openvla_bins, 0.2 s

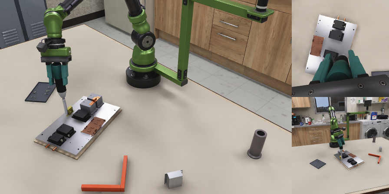R -316 -56 1038, 0 96 27, -100 0 1, 38. Camera 757, 0 -81 -59

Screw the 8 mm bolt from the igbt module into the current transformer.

128 129 130 128 128 128 4
